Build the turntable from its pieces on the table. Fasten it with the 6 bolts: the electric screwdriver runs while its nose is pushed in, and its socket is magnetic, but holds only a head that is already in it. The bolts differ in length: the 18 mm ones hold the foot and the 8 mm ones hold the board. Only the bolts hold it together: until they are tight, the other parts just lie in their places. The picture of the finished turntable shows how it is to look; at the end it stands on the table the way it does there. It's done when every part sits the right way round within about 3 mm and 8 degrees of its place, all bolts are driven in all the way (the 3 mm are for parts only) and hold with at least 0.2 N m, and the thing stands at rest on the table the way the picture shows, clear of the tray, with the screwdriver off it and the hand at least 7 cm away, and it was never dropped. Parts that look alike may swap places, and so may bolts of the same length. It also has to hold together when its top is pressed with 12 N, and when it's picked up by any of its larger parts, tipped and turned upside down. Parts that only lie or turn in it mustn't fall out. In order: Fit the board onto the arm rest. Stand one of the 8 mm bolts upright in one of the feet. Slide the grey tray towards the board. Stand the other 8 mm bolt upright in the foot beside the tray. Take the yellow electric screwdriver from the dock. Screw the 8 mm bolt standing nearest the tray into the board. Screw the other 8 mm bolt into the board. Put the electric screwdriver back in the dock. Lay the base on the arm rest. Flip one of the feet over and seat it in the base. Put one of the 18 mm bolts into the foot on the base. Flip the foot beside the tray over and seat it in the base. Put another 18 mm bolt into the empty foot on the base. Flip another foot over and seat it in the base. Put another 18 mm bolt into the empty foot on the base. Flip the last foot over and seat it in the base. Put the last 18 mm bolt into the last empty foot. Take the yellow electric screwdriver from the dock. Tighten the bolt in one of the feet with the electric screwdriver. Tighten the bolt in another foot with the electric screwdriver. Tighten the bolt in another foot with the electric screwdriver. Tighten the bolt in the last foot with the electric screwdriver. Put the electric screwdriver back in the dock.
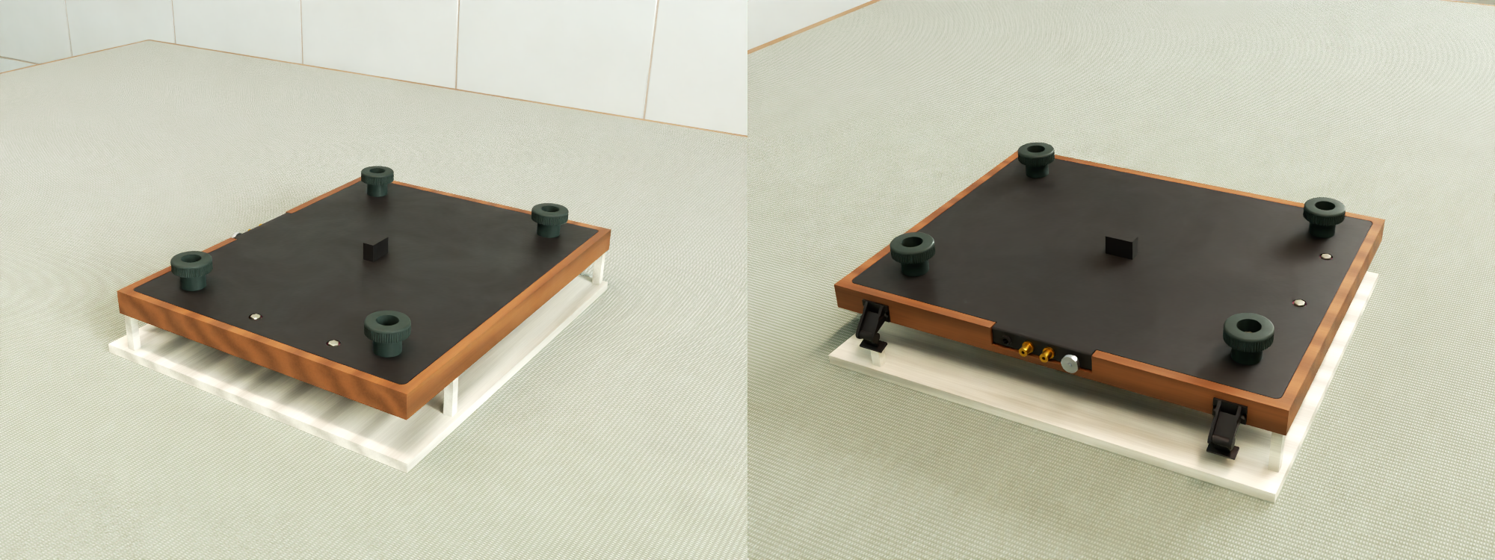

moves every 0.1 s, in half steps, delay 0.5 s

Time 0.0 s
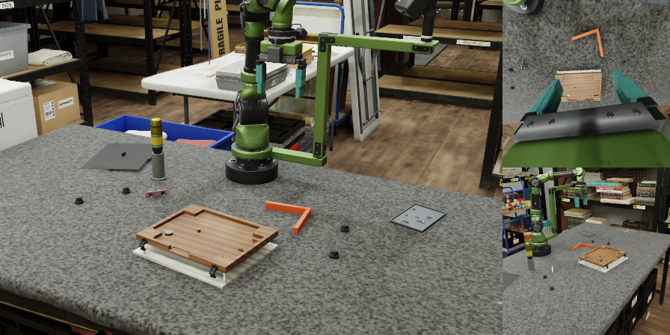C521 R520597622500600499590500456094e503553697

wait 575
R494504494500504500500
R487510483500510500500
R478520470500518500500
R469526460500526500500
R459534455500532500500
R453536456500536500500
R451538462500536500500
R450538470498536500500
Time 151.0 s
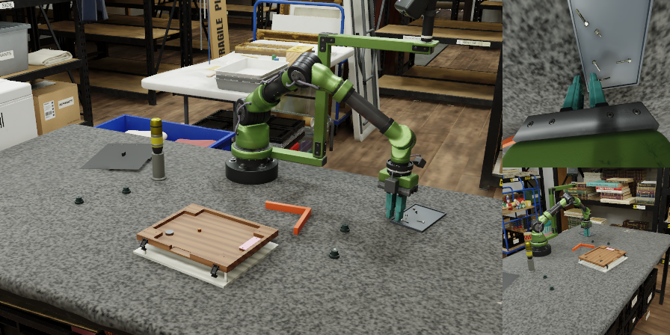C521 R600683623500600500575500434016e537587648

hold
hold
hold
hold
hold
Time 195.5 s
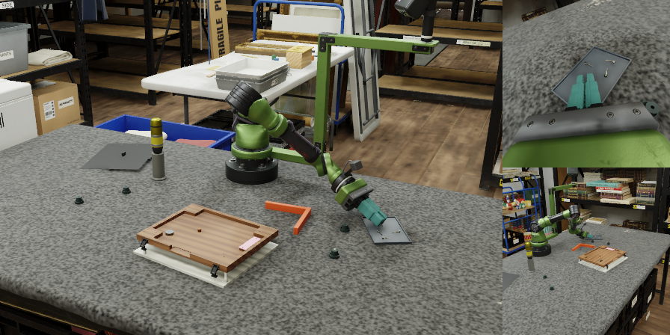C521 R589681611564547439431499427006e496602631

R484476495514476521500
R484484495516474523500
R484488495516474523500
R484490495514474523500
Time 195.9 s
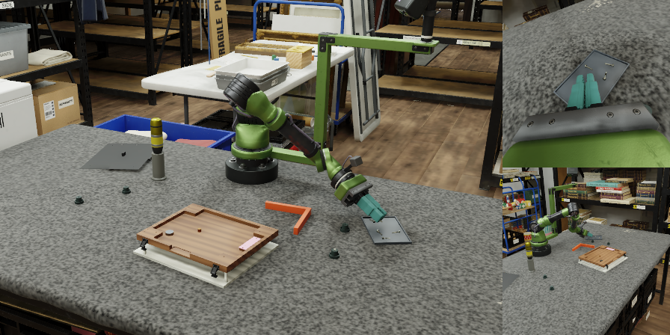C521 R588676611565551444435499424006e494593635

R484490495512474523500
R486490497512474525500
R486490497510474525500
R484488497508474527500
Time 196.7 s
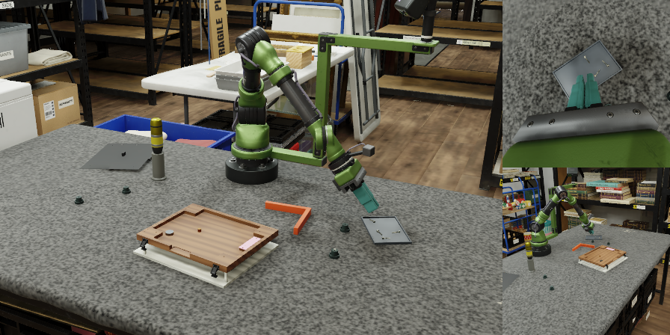C521 R582669609556580480468499405006e505569655

R484496499502476528500
R484496497500474528500
R482498497500474528500
R484498497498474526500
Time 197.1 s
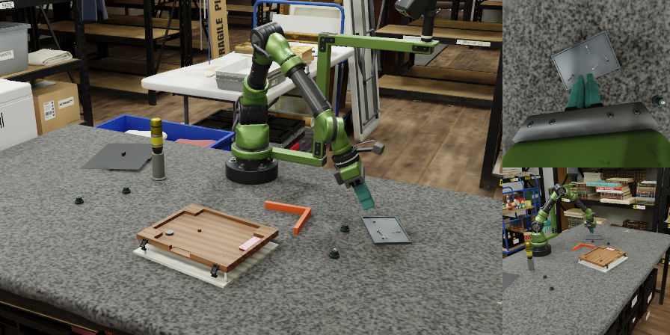C521 R578667608542591494487499401006e513568658

R484498497496474526500
R482498499496476528500
R484498499494476528500
R484498499494474526500
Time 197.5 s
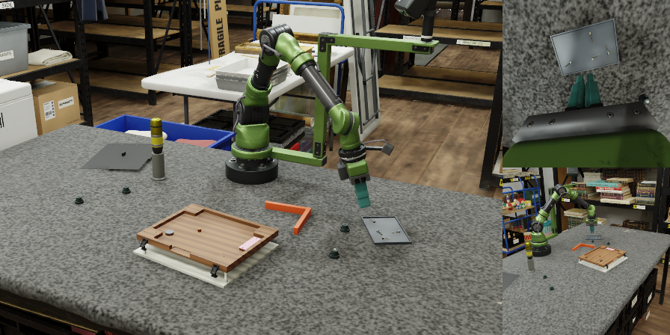C521 R575666607522598500506499400006e519569658

R482500499492474525500e516504503
R480504498490474525500
R484510499490478523500e508506497
R488516499493482517500
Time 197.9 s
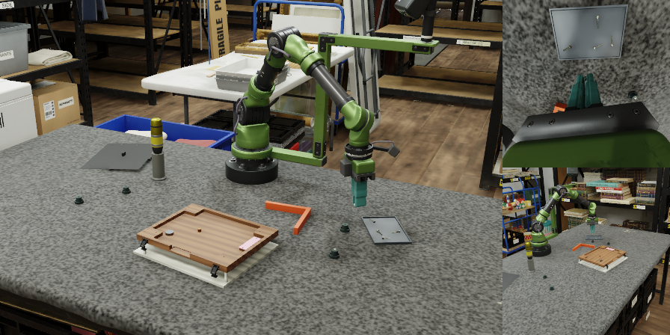C521 R571666607505600500522499403006e523570658

R492522499495490510500e499510488
R498522500
R500516500
R502510500
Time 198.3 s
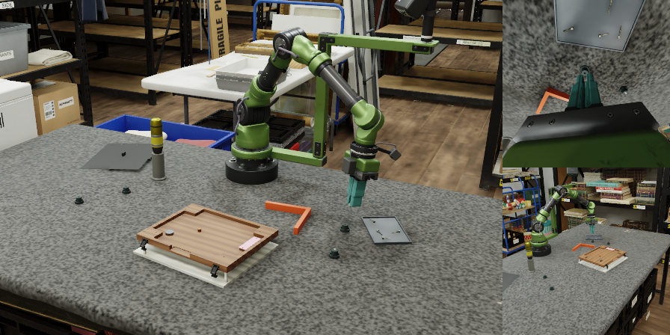C521 R567667607485598492543499410006e528571659

R502506500
R500504500
hold
hold
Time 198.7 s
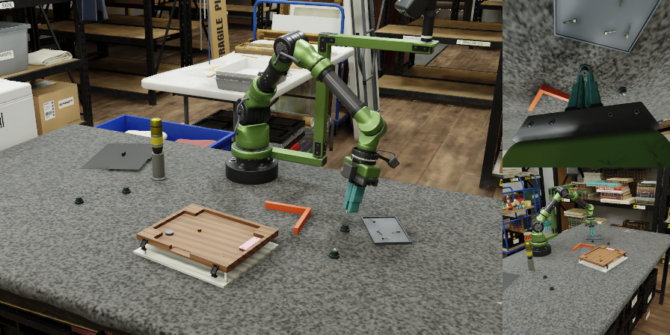C521 R566671606481597489547499412006e528573657

hold
hold
hold
hold
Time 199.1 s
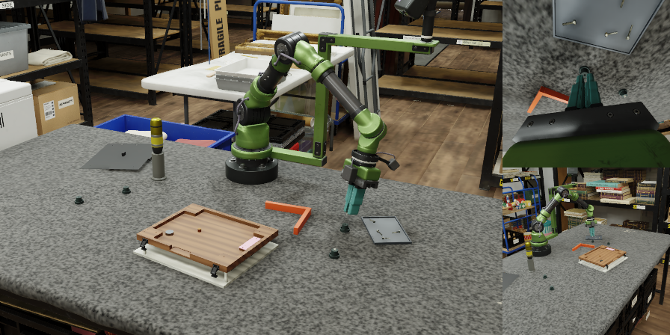C521 R566672607481598489547499412006e528574656

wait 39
R498504502498500500500
R496508506
R496512506498500500500
R498514502498500500500
R500518500
R500518500
R500516500
R500512500
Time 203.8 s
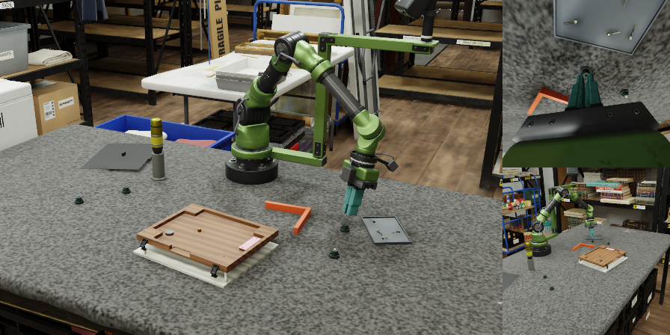C521 R566673607481597488547498412006e528573657

R500508500
R500506500
R500506500
hold
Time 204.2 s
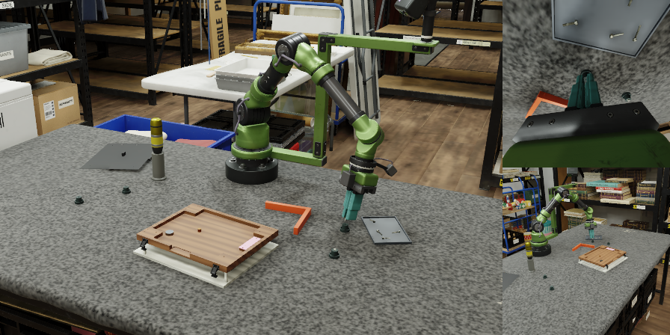C521 R566677607481597487547497412006e529575656

R500502500
R502502500
R500504500
hold
